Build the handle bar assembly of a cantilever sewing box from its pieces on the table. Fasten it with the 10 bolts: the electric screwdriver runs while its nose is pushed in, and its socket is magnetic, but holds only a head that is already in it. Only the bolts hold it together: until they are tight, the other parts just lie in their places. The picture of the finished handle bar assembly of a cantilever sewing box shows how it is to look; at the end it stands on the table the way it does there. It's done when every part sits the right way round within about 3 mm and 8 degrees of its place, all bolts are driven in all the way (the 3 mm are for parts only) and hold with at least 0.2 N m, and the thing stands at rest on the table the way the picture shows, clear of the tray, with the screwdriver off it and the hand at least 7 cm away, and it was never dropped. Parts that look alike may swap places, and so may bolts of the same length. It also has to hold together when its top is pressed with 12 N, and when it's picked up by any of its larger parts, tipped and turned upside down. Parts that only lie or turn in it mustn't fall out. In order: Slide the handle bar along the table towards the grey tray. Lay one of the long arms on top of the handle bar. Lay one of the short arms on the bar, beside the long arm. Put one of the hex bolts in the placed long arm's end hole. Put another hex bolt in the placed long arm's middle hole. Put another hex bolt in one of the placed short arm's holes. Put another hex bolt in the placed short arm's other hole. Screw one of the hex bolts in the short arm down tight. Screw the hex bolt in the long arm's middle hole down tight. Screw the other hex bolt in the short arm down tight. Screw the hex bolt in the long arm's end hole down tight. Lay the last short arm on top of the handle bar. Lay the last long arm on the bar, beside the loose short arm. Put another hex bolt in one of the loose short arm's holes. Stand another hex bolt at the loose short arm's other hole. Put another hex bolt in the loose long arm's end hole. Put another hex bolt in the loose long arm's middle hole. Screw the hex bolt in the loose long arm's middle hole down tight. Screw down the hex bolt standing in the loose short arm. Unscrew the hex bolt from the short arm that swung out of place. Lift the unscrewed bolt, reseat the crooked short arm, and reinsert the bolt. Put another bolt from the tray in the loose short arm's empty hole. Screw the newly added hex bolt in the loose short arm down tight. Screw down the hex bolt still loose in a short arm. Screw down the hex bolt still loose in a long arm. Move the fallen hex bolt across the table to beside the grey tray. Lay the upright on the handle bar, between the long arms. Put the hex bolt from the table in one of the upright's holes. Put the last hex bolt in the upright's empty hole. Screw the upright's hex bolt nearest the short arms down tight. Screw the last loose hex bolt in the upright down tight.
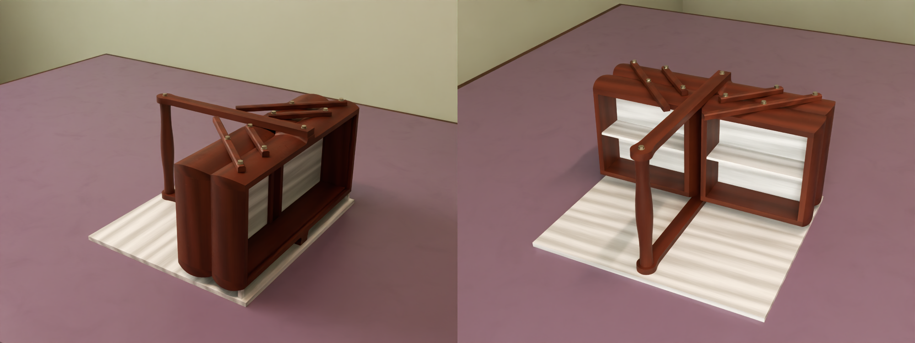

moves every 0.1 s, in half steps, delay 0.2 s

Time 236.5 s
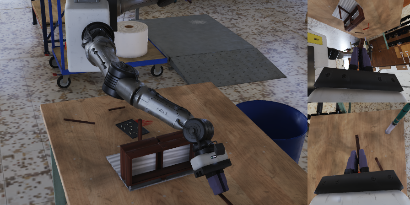C527 R555702515531569435412495453008e480655601 L542633768493575435587473459007e519652856

R493460508e519356509 L500458500e490460494
R493466508e517362507 L500464500e490466494
R492472506e517372507 L500472500e490472494
R490480505e517382507 L500478500e490480494
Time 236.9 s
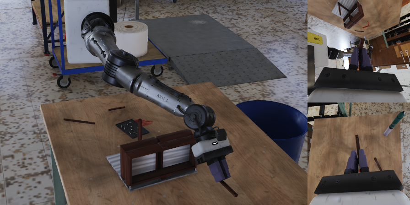C527 R555692515531569435412495453008e480645601 L542623768493575435587473460007e519642856

R492486506e519394509 L500484500e490486494
R493492505e519410509 L500492500e487492494
Re516426509 Le487498494
Re516442509 Le487500494
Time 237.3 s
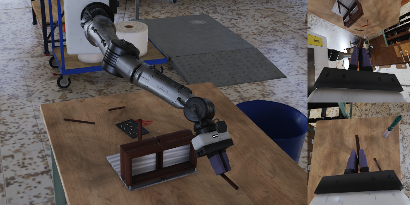C527 R555688515532569434412496453008e481637601 L542619768493575435587473460007e519639856

Re515456508 Le488500492
Re512472508 Le488500492
Le490500494
Re502500504
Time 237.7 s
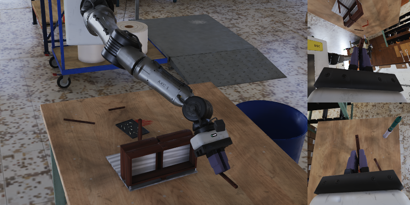C527 R554687516533567434412497452008e482630601 L542619768493575435587473460007e519639855

R500494500 L500494500
R500482500e498484499 L500480500e501482498
R500462500e500464500 L500462500e500462500
R502454501e502452501 L501456498e499454502
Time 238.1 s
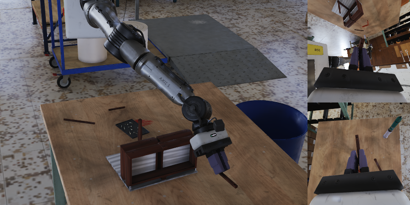C527 R554686516533567434412496452008e483626601 L542617768493575435587473460007e518638855

R500460500e500458500 L500460500
R500470500e502470501 L500470500
R500486500 L500486500
hold
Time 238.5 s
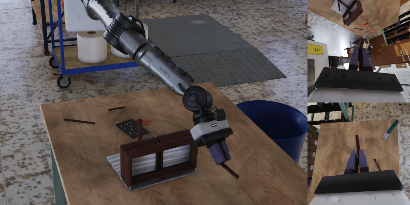C527 R554678516533567434412497452008e484617602 L542610768493575435587473459007e518629855

hold
hold
hold
hold
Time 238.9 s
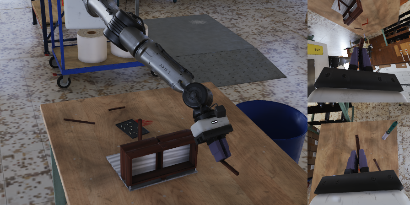C527 R554677516533567434412497452008e484617602 L542609768493575435587473459007e518629855

R500504500 L500504500
R500516500e500516500 L500516500
R500524500e498528499 L500526500
R498524499 L500524500
R500510500e500512500 L500508500
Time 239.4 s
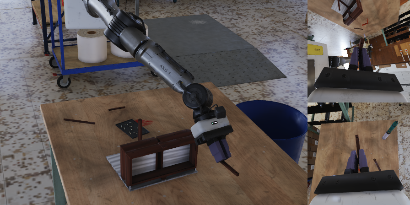C527 R554681516533567434412497452008e484620602 L542612768493575435587473459007e518632855

hold
hold
hold
L500500500
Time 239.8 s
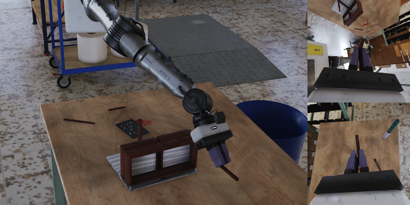C527 R554682516533567434412497452008e484622602 L542613768493575435587473459007e518633855

hold
B500500497
B500500488
B501500475
B501500463
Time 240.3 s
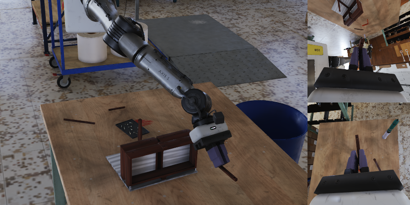C527 R548682513532567433411497454008e482622601 L543613766492575435586473457007e520633854

B501500452
B501501443
B502501435
B502500430
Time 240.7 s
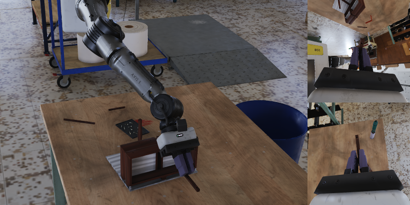C527 R512682499521567429405497468008e461622596 L545613749482575437579473445007e534633842

B502501426
B502501424
B502501423
B502501426
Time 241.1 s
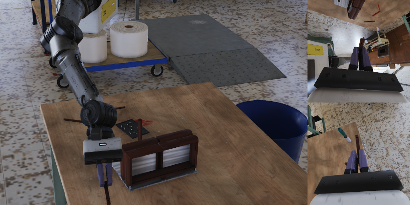C527 R455682489505567426401497490008e428622595 L543613725468576443564473428007e553633818

B502501430
B501502436
B501501444
B501500454
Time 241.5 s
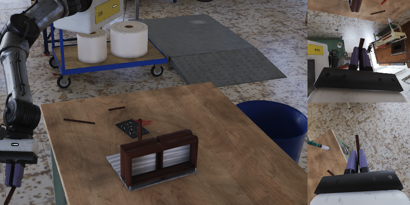C527 R407682490491567427400497509008e397622601 L538613706458575450550473418007e567633792

B500501465
B500501476
B501500488
hold
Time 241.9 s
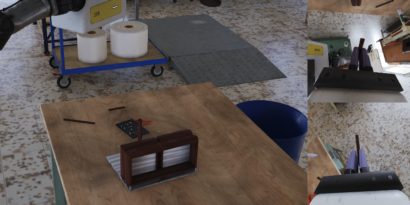C527 R378682496483567428402497521008e380622606 L533614695453576455540473412007e571633778

hold
hold
hold
hold
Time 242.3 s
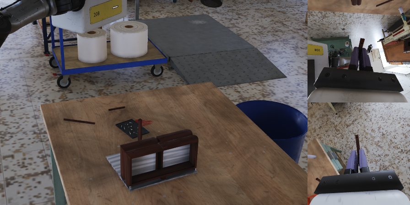C527 R378682496482567428402497521008e380622606 L533613695452575455540473412007e571633777

hold
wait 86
R507504504503502497500 L501508496
R519508512504506493500 L504520490501502498500
R540518524508512485500e486504507 L509542478502504494500
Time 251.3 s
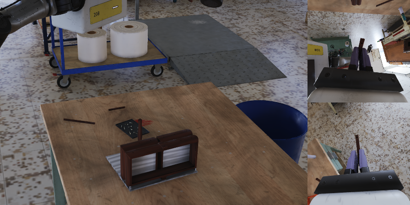C527 R378682496482567428402497521008e380622606 L533614695453575455540473413007e571633777

R559530539513518477500 L512566465504504493500
R577538546515522471500e490510505 L513582458505504491500
R585538546516524469500 L514588457504506490500e488532484
R588538548518524468500e510504495 L516592455504506490500
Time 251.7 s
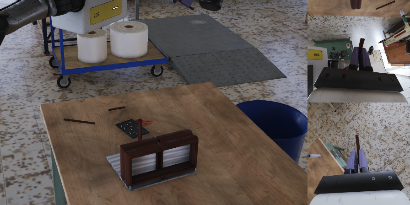C527 R391688504486576436406511534008e377622608 L535627688455579459536473410007e570640773

R590540552519526466500 L517592451504506490500e486530477
R586540557519526469500e507510498 L514594451506506490500
R587530561519526472500 L513588452505506488500e483522474
R582528564520526475500e504508498 L510594458506506490500
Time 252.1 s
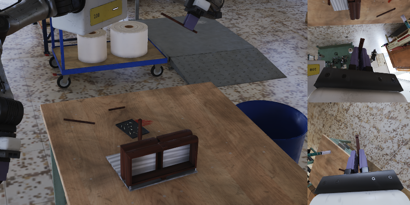C527 R408696514493585447417525551008e380622606 L538645679458583463530474408007e567647768

R579522567518528476500 L509588460505506488500e481522473
R574522570519528479500e503510500 L508596464506508487500
R574514573520528480500 L508592467505512486500e480518474
R570516578522530482500e504506498 L506598476508514485500
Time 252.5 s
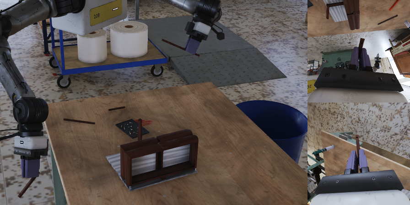C527 R426701528500592460435531570008e382622606 L540665670463588469523476406007e563653762

R570512581522530482500 L504592480508514485500e479516476
R566512585520530486500e507508498 L502600486509516484500
R563504585522532487500 L501598490509518481500e477516477
R556504587521532489500e504508498 L498608496510520482500
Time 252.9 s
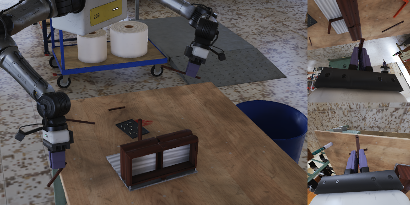C527 R442704545506596474457526586008e384621605 L541686665470593478510480402007e558658756

R557498590518532492500 L494598498510520482500e473516476
R550500592518532495500e507508498 L493604502512520481500
R548490590518532495500 L496594502510522480500e470514474
R539490595517532496500e504506498 L495600503512522481500
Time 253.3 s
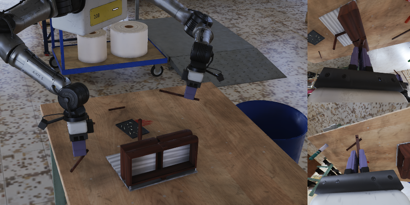C527 R457703567508599487484514598008e386620604 L540712664482598491491489401007e553663751

R537482600515534498500 L495590503510520482500e466516472
R530486602516534500500e507506498 L493584505509518484500
R528482602513534501500 L494562500506514487500e469512478
R517486598511536502500e507506498 L496548502505510491500
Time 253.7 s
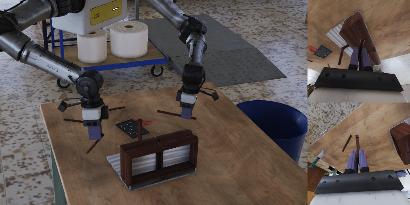C527 R465700586508600495506504600008e388619604 L538731665493600500476498403007e546669745

R513478594509536502500 L498524499502506494500e484500488
R506480593507534504500e504506498 L499516502
R503474591506532502500 Le493494496
R499480579506530505500e510504498 L500502500500500500500
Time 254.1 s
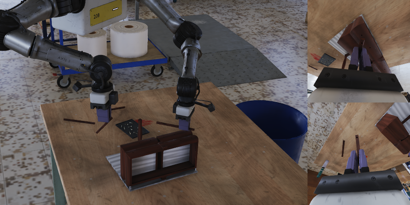C527 R469695607506600500532498595008e390619603 L538740665499600503470503405007e542671743

R500480564505524504500 Le497494497
R500490545503518503500e510506498
R500490530502510501500 Le497492497
R498498517502506501500e503508500 L500502503
